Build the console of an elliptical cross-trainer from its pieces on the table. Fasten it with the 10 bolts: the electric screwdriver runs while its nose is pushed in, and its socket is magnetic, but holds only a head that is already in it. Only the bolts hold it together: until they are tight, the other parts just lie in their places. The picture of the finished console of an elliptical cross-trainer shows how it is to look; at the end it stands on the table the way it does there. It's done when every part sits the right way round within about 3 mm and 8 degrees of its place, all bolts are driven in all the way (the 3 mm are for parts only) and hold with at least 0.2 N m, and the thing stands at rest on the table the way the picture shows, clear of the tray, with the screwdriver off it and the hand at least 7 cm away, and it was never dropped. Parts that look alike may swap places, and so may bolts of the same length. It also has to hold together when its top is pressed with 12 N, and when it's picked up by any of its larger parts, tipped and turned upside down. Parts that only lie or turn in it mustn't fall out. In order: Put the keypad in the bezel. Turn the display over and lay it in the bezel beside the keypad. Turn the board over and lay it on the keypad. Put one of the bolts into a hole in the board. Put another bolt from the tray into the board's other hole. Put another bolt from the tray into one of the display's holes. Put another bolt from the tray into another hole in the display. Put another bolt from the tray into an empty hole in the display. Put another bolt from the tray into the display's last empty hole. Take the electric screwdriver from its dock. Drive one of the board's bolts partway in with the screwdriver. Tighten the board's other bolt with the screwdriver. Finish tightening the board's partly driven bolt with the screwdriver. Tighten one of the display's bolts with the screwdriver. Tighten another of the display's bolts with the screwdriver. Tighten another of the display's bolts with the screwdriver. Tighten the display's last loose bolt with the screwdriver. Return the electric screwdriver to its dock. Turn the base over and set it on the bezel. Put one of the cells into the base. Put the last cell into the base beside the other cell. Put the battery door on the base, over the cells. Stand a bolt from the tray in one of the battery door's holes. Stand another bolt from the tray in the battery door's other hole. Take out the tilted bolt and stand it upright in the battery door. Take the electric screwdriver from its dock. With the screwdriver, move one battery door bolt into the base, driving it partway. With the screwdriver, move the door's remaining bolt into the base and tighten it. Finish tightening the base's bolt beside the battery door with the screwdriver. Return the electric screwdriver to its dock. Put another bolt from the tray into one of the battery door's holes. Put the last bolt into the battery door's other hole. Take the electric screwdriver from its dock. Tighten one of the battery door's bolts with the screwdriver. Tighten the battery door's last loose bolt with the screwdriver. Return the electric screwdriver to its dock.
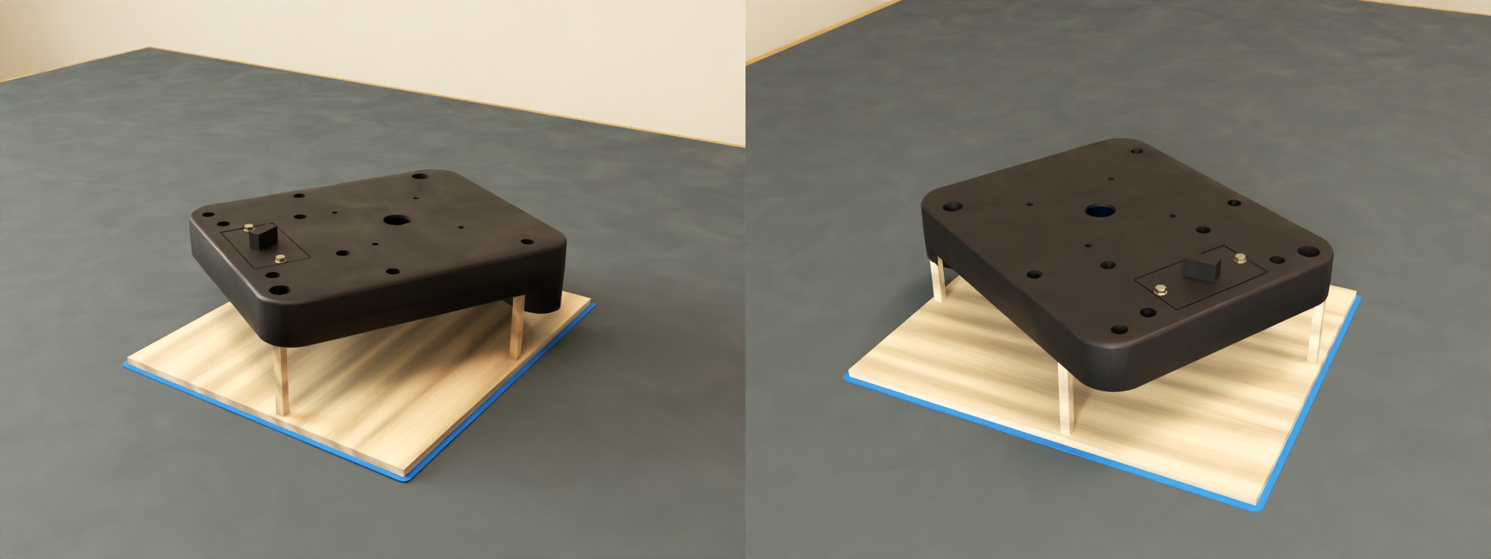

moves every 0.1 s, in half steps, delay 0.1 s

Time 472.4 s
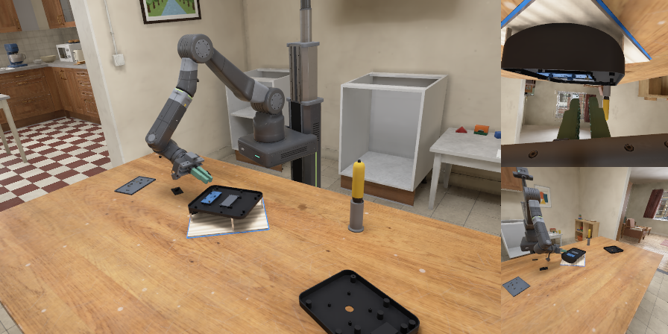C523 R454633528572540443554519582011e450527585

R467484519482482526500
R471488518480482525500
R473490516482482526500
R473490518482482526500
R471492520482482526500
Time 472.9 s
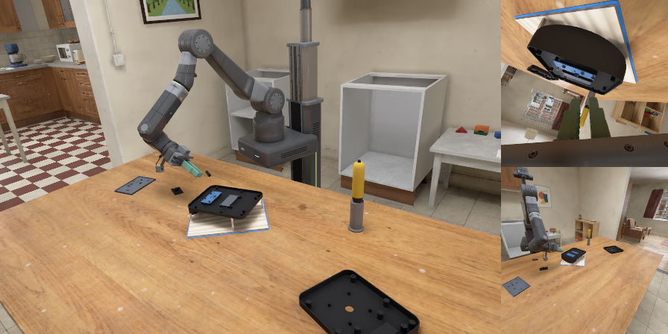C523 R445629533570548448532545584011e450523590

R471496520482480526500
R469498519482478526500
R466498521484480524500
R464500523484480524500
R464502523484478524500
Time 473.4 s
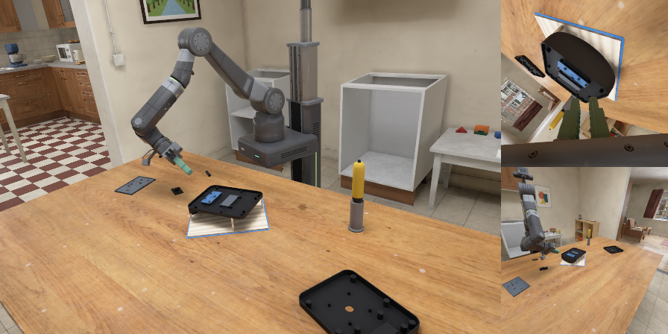C523 R436628539567556452503563578011e449522593

R462504523484476524500
R460504522484476524500
R462504524484478524500
R466504523484478524500
R468504521484476522500
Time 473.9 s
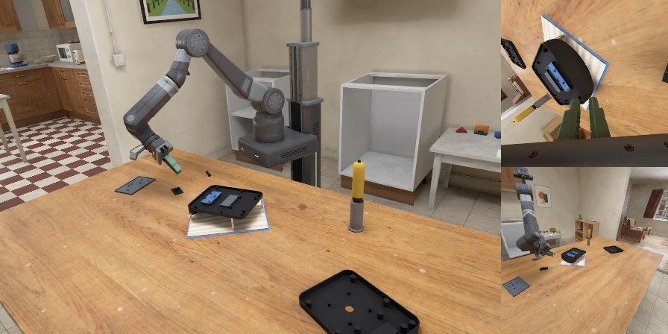C523 R425630545563564457471571564011e446522595

R469504519484474522500
R468504521486474522500
R468504523486476522500
R466504523486474522500
R466502521486474522500
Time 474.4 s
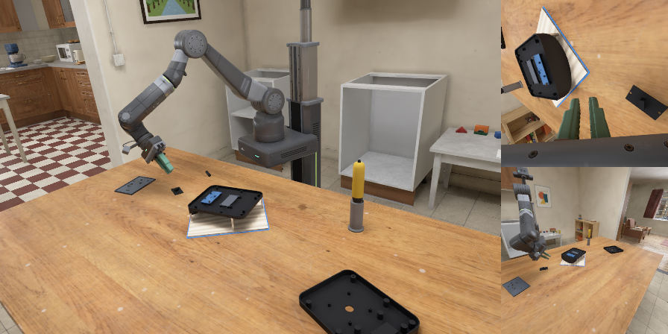C523 R415631551559572462443570543011e444523597

R467502519486474522500
R467502519489472521500
R468504521489472521500
R468504521489472521500
R468504521489472521500
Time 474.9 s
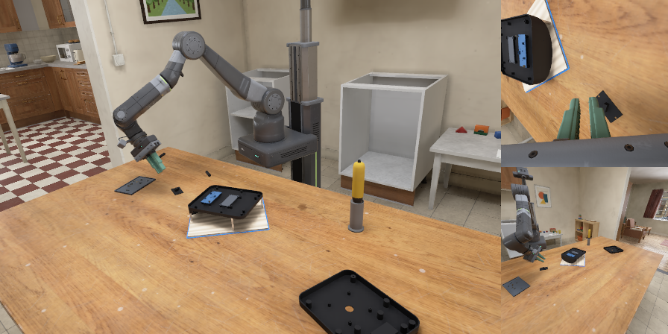C523 R406633556553579467421559516011e442524599

R466504521489472519500
R466504521491470519500
R467504519491470519500
R467504519491470519500
R464506521491470519500
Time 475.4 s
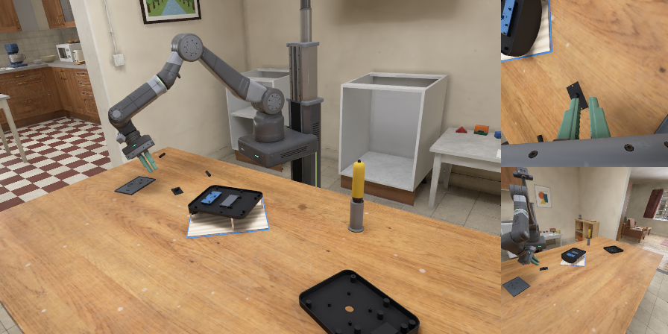C523 R396634562546585473411544487011e440526600

R467506519493470519500
R471506520493470517500
R470506522493468517500
R466506523493468517500
R464504523493468517500
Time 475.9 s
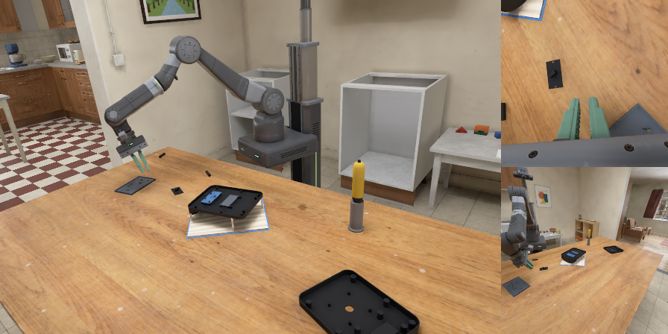C523 R386636567538590480414527457011e438528601

R464506523496468516500
R464508521496468516500
R466510521496468516500
R470512522498468516500
R473512520498466516500
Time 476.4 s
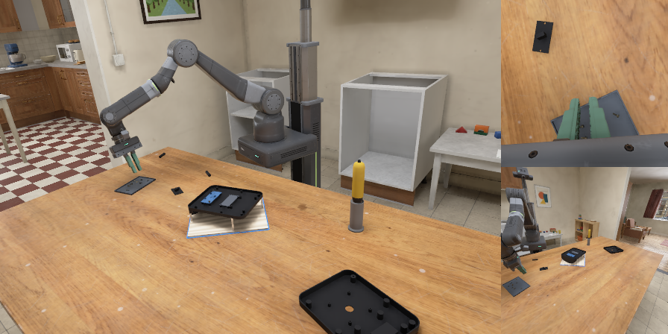C523 R376639573530594486429512431011e435531602

R473512516498466514500
R474512512500466514500
R474514510500466514500
R478516511500466514500
R477518515500468512500
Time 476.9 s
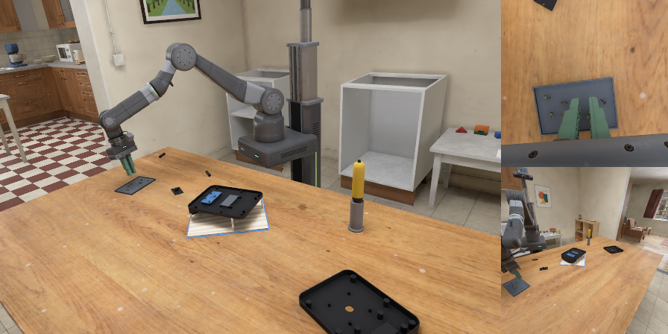C523 R368643577520598493454503411011e433534601

R477520515500468512500
R480522513502470510500
R484520512503474509500
R487514508501480506500
R491508507501488504500
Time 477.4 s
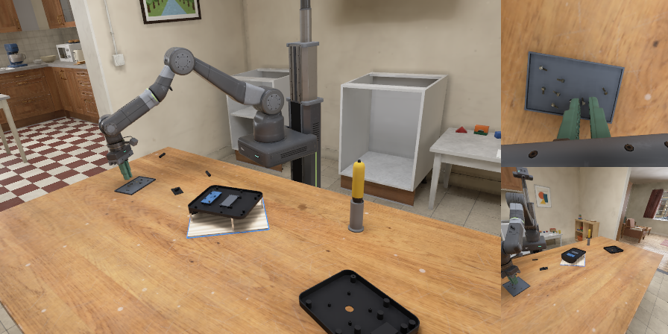C523 R362649581512599499481501402011e431538601

R495502503501494504500
R500500502500496502500
hold
hold
hold
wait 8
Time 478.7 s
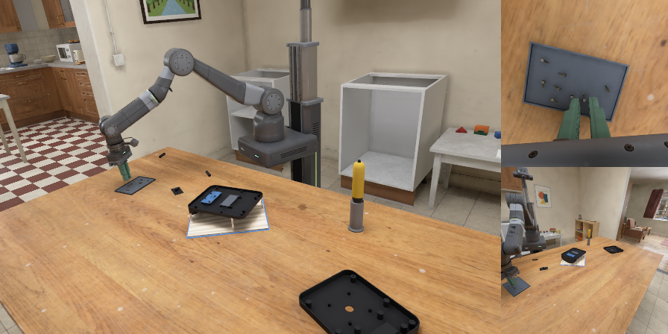C523 R361650581510599499486501401011e430539601

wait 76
R500500500
R493516505
R487532508500498502500
R489534506
R493524503
R496518501
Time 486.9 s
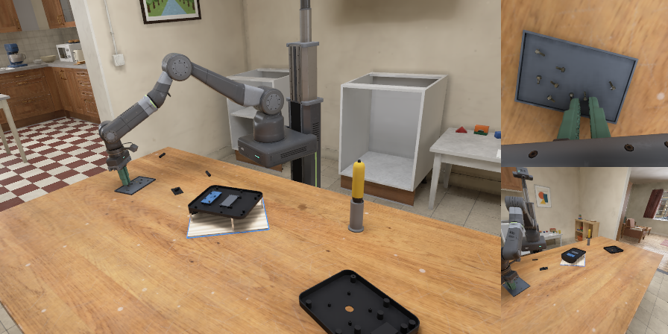C523 R359656582510600499486501401011e427543600

R498514500
hold
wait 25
R502500500500500500497
hold
hold
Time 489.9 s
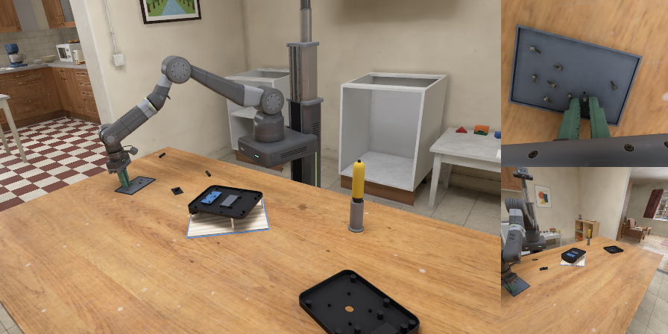C523 R358658582509600499486501401011e426545600

hold
R502500498500500500497
hold
R502500500
hold
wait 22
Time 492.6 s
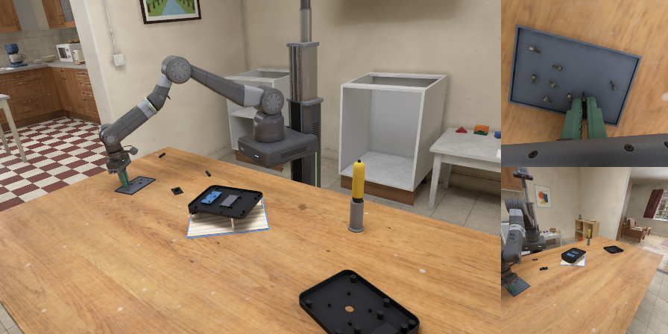C523 R358658582509600499486501401006e426546600

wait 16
R502496500
R500488500
R500478500
R502474500502500500500
R511470496508500499500
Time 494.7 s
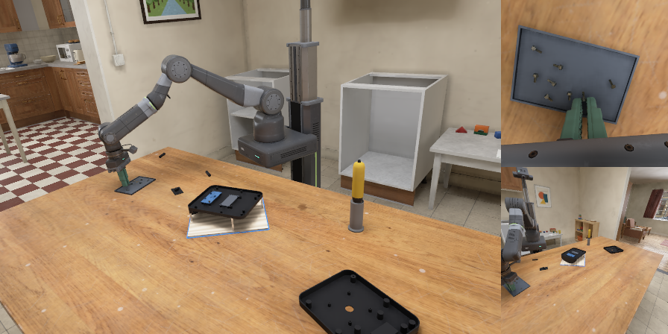C523 R358656582509600500486501401006e427544600

R525460484514502498500
R543452472521504497500
R560446463524504500500
R572450452526504502500
R575460445528504504500
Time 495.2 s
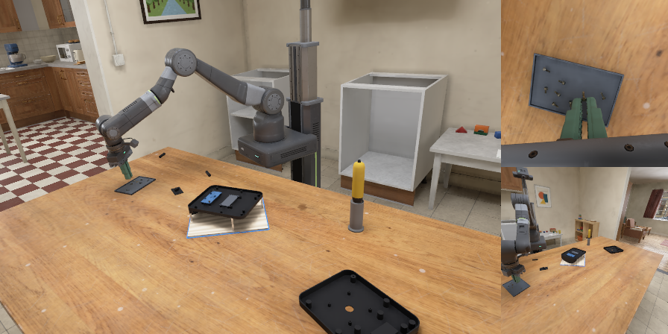C523 R367645577511598514484516403006e435537594

R576474443527504506500
R575486445525502510500
R577492447523502512500
R579492447522502514500
R579490445522502517500
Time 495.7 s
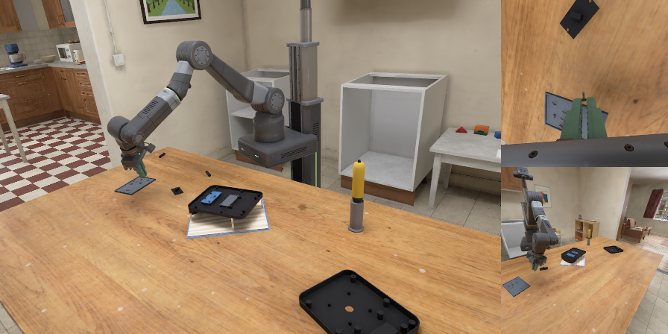C523 R388639561504592538479538410006e450532580

R578490443521502519500
R576490443519500521500
R575492445516500525500
R577490449516500527500
R574488451514498528500
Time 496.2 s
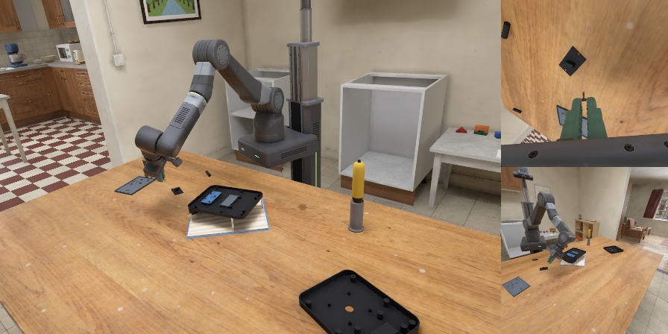C523 R409636545487582555469549419006e467532566

R572486450512498530500
R574488451509496532500
R574490451507496531500
R575488449505494533500
R575486447503494535500
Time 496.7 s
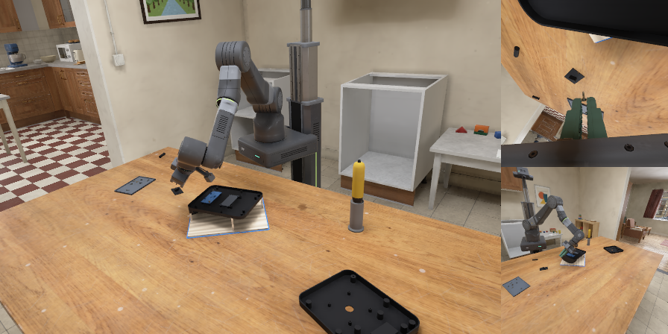C523 R430633531463568563457547423006e486534555

R577488447499492534500
R575490447497492534500
R577492447495492532500
R575494449493490531500
R568498454491488531500
